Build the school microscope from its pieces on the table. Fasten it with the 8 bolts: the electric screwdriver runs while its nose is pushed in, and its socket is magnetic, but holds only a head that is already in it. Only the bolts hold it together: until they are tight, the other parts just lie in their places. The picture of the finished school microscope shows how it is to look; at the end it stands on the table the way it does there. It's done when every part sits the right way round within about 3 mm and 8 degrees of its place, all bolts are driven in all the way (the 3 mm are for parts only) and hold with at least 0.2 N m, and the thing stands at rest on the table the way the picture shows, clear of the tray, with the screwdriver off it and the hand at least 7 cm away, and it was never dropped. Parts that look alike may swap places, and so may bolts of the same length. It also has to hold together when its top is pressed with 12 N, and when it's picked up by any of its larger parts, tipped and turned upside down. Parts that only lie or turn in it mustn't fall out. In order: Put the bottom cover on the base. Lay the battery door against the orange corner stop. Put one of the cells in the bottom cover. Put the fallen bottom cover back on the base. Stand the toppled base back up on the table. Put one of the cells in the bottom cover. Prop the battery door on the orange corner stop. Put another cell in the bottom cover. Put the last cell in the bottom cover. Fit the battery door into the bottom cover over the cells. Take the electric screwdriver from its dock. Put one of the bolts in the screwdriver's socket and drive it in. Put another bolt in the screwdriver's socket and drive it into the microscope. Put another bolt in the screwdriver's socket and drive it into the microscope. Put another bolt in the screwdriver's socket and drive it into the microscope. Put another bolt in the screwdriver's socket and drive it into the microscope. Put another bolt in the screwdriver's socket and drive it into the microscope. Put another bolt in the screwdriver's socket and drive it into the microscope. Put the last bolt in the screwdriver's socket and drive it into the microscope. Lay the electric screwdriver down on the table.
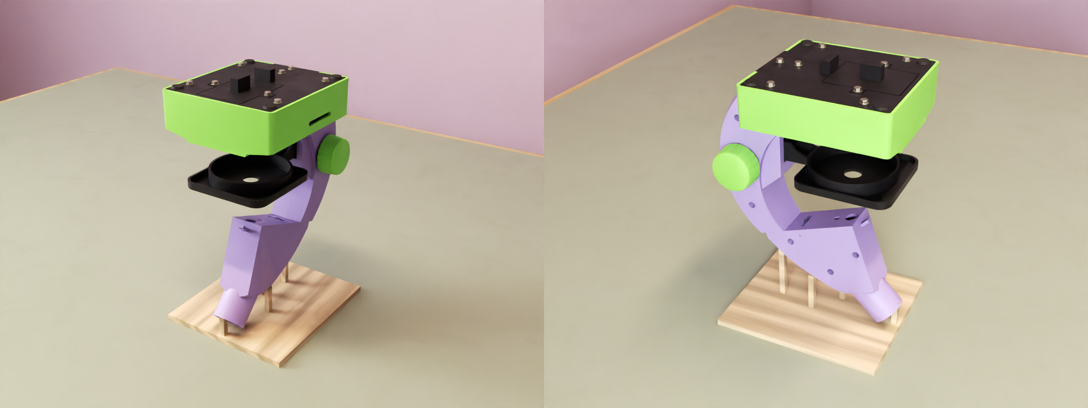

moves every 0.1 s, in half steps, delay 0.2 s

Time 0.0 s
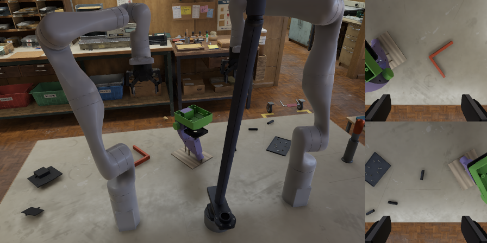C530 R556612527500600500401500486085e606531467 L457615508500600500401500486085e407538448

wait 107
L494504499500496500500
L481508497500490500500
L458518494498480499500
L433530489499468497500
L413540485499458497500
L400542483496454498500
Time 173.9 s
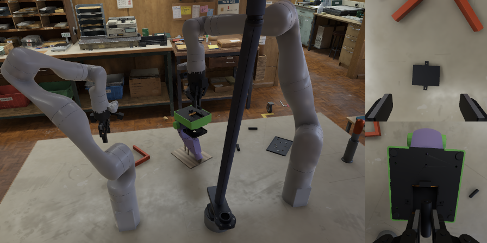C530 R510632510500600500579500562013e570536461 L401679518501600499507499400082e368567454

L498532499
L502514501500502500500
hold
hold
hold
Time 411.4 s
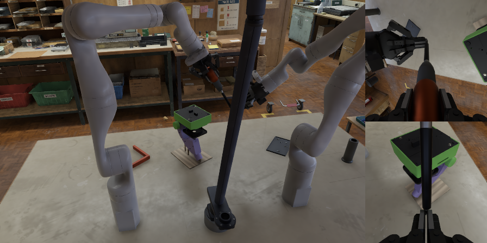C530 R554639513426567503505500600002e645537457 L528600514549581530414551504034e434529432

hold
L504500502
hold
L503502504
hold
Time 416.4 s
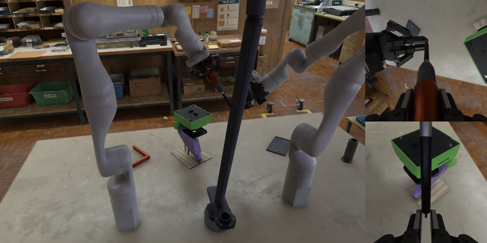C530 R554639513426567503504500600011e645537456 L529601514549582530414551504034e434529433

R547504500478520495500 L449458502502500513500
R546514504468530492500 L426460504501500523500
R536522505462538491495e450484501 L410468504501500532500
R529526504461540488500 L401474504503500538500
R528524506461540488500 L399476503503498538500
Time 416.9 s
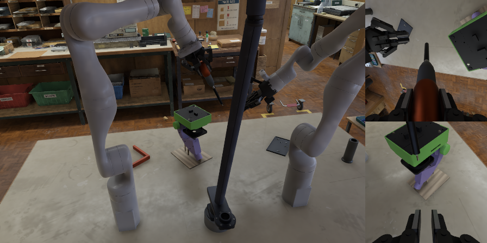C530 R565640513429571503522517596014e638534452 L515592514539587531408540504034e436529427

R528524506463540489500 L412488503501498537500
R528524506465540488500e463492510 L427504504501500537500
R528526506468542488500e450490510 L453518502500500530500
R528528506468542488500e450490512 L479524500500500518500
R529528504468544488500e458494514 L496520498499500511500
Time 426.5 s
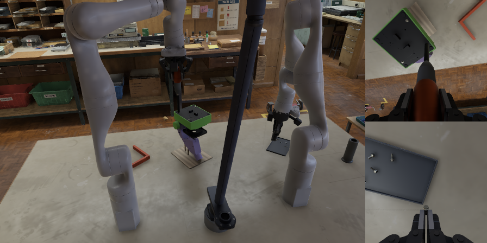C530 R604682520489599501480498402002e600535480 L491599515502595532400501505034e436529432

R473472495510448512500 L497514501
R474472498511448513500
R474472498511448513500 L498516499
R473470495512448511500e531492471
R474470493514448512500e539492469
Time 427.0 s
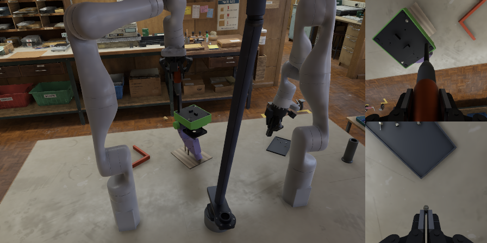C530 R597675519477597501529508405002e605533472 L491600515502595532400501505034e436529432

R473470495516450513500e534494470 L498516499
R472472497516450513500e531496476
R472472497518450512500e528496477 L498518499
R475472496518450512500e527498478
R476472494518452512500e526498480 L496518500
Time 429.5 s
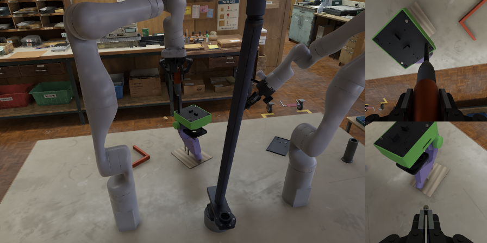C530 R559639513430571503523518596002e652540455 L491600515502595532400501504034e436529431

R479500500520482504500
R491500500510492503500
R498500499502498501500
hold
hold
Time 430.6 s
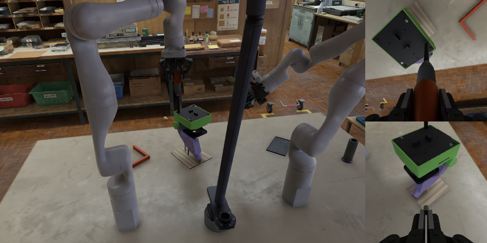C530 R554639513426567503504500600002e659545460 L491600515502595532400501503034e436529432

L500498500
L500494500
L500486500
L501476498
L512466499502500496500
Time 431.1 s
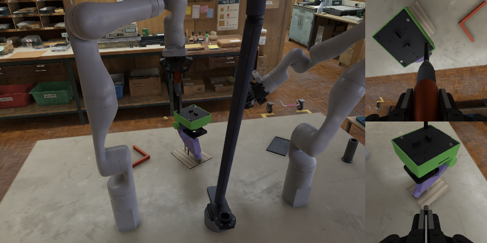C530 R554639513426567503504500600002e659545460 L491599515501595531400501500034e436529433

L526458498501500489500
L553462499501500480500
L579480501501502469500
L596494499500504462500e491500495
L597494497500504457500
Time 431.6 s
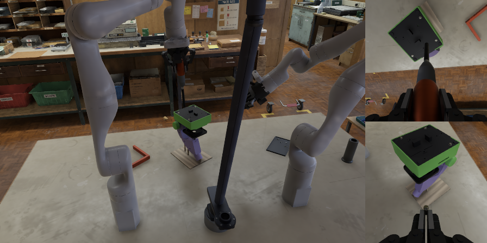C530 R554639513426567503504500600002e659545460 L499591514512594532401512501034e436529433

L589502495499504459500
L575514499499504463500
L553520499499502472500
L529520502499500481500
L512514499501502489500
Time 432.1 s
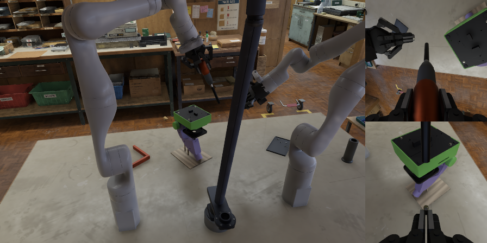C530 R554639513426567503504500600002e659545460 L523593514544585530411545503034e434529432

L502506501
L500500500501500498500
L500498500
hold
hold
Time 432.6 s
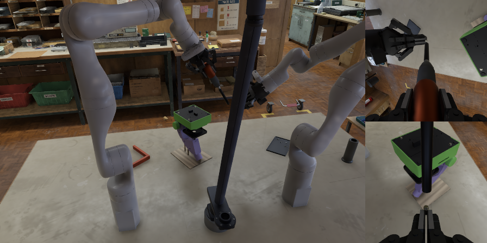C530 R554639513426567503504500600002e659545460 L525595514550582530414551504034e434529430

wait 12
L500500500
L503504499
L507510499
L512516499
L514518499
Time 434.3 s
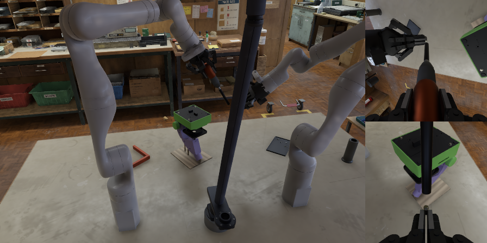C530 R554639513426567503504500600002e659545460 L526596514550582530414551504034e434529431

L512516499
L507510499
hold
R500498500 L502500501
hold
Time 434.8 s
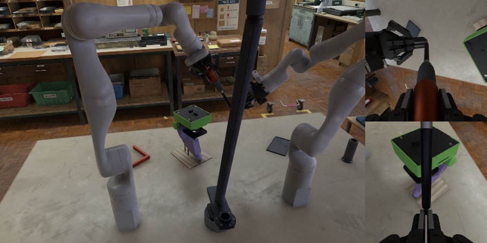C530 R554639513426567503504500600002e659545460 L528600514550582530414551504034e433530434

L498500499
hold
L500500496
L502500496
L504500497
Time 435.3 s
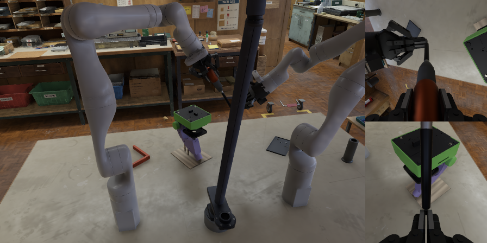C530 R554639513426567503504500600002e658545460 L528600513550581530414551504034e434529433

L504500502
L504500502
hold
L502502501
L502504501
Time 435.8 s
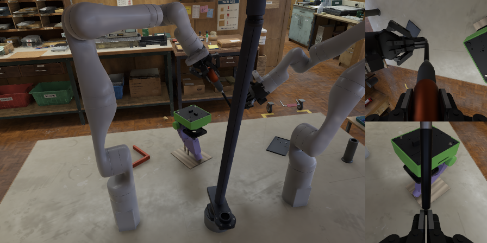C530 R554639513426567503504500600002e658545460 L528600513549582530414551504034e434530434

L503506499
hold
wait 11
L503504499
L504506497
L505508498
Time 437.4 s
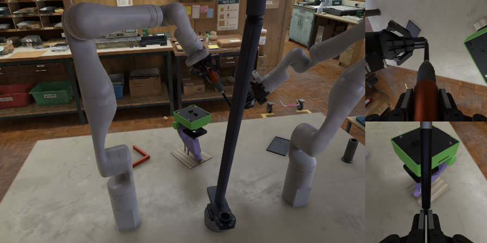C530 R554639513426567503504500600002e658544460 L529600514549582530414551504034e434530434

L505510498
L505510498
L504508497
L501504498
L498498499
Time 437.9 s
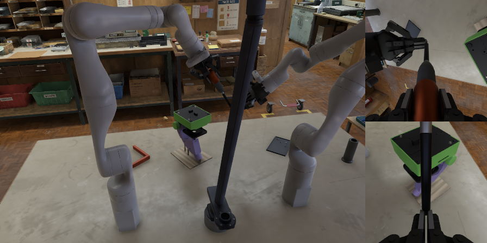C530 R554639513426568503504500600002e658544460 L529601513549582530414551504034e434530434

L498494499
hold
hold
hold
hold
hold
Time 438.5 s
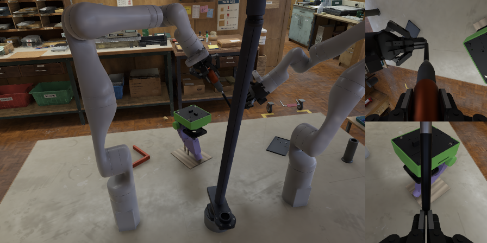C530 R554639513426567503504500600002e658545460 L529600513549582530414551504034e434530433

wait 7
R498500499500500500514
R498500499500500500505
hold
R500500500
hold
hold
L500498500
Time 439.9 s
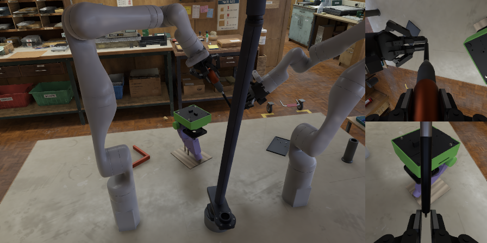C530 R554639513426567503504500600011e658544460 L529601513550582530414551504034e434530434

hold
R502500501 L500496500
R513496500 L496490500
R529494502503498499503 L491482500499500502500
R550504508510492494500 L481470501500500509500
R566518517518486487500 L477464501502500517500
R562526524520484483494 L482472500503500524500
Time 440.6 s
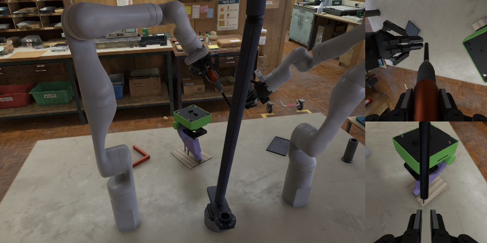C530 R560638513427568504502497600015e661545456 L527597513547583530413548504034e434529433

R552532525521482482500 L489486499502500530500
R547534527522480480500 L491492500503498533500
R549538531525478479500 L491492500504498536500
R555542534527474476500 L494490499503500538500
R562546537526472473500 L494496499500500534500
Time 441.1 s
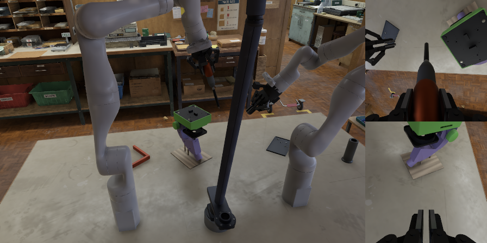C530 R575647520438578507482477596007e663547457 L523592513523592532403522505034e439531445

R569548541528468469500 L496500500501498528500e555514536
R572552543529466468500 L499504502501500519500
R575554542527464467500 L501502498
R576556540522462467500
R575556538521462466500
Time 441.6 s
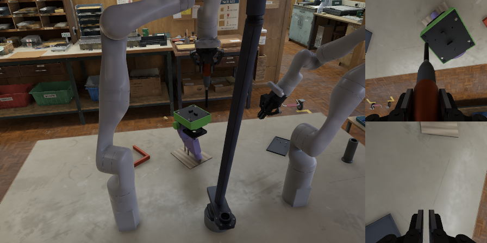C530 R594661531458590512447464577007e663548464 L522593513503595532400501505034e450535454

R574554539519462465500
R573550541517462464500 L500498500
R571550540514460465500
R566554537513460464500
R556560527512462465500
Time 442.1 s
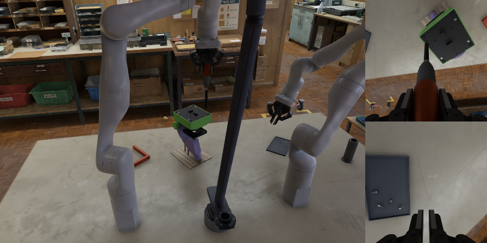C530 R614675542481597516414476545007e662552475 L522592513503595532400501505034e450534454

R536564517508466468500e450496560
R521560507505470473500e434490560
R507542504504478480500
R503526499503488486500
hold
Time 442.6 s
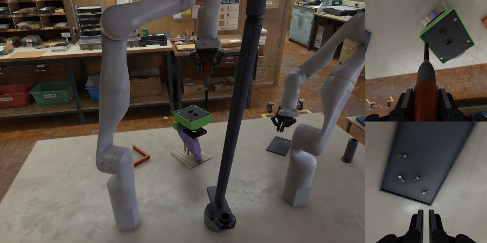C530 R623691547500598520401497516007e652552490 L522592513503595532400501505034e450534454

hold
hold
hold
hold
hold
hold
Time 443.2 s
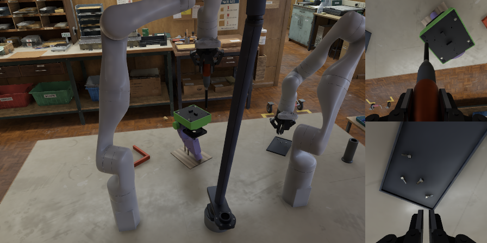C530 R623692547503598520401500514007e649551492 L522592513503595532400501505034e450534454

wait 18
R501500498500500500504
R503500495496508503500 L498506499
R505498491495520504500 L496516500
R505496487492534507500 L496520500
R508494481488546510500 L497516501
R510494481488550510500
R509496482487550507500 L499502502
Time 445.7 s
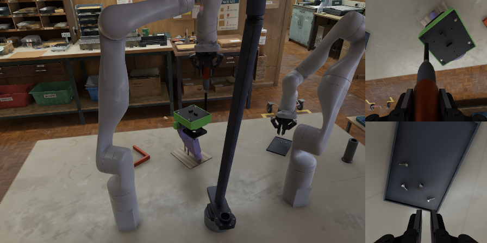C530 R624692544502599514407497538011e650551491 L521596513503595532400501505034e449534453

R507500483486550506500
R505506487486548506500 L498500499
R502512492489540503500 L502498496
R501512498492530502500
R500508500495518502500 L504500497
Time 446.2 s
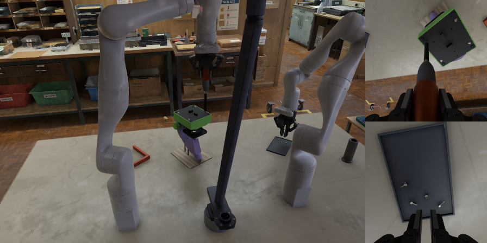C530 R626692540501600502433499574011e649552493 L521597513503595532400502505034e449534453

L502500501
R498500499 L501500503
L500500504
L497498501
L496498498
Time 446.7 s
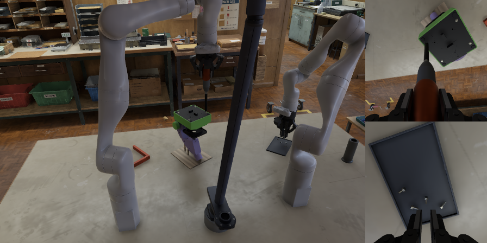C530 R626693540500600500439500579011e649553494 L521597513503595532400501505034e449534454

L497500496
L501502498
L501502498
hold
L500500500
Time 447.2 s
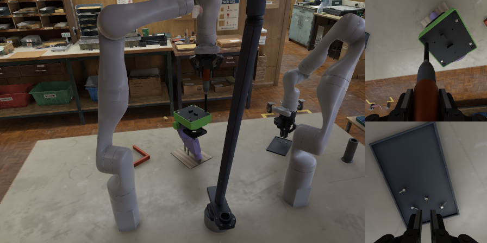C530 R626693540500600500439500579011e649553494 L521598513503595532400502505034e449534453

L500498500499500502500
hold
hold
hold
hold
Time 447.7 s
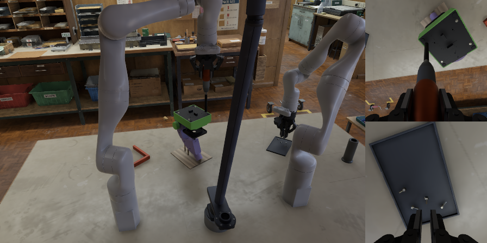C530 R626693540500600500439500579011e649553494 L521598513503595532400501505034e449534453

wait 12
R498502499
R493508496500498500500 L498502499
R487518491500496500500 L498506499
R483528484500494500500 L500508500
R483532484500494500500 L500508500
R487528491 L500514500
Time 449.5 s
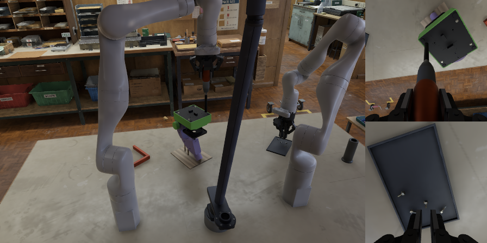C530 R624696538500600500437500578011e648554497 L521598513503595532400502505034e449534453

R496520498 L499516502
R498510499
hold
hold
R500502500500500500494
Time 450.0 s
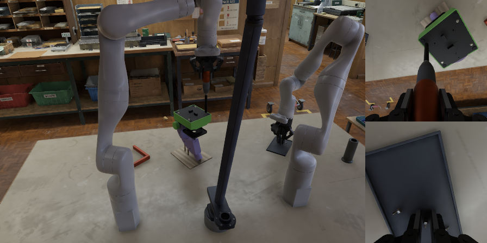C530 R622701537500600500436500577011e647556500 L521599513503594533400501505034e449534453

R500502500500500500494 L499512502
R500502500500500500494
hold
hold
L499512502
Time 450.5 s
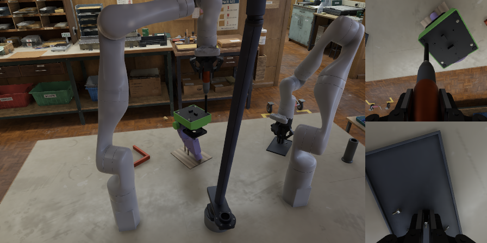C530 R622701537500600500436500576006e647556500 L521599513503595533400501505034e449534453

R501502498 L499514502
R496502495
R493502492
R490502490
R491502491500500500505 L499514502
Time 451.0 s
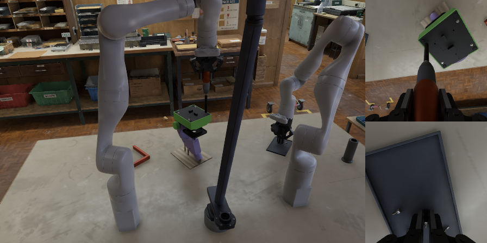C530 R621701536500600500436500577006e646556500 L521600513503595533400501505034e449534453

R492502494 L500514500
L500514500497500501500
hold
L499516502
hold
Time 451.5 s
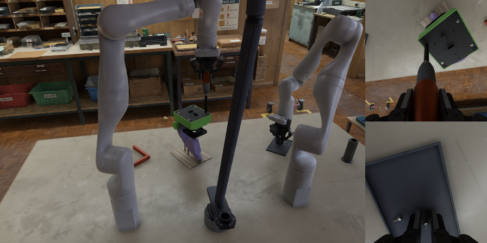C530 R620701535500600500436500577011e645555500 L521600513503595533400501505034e449534453

hold
hold
L500516500
hold
L500516500
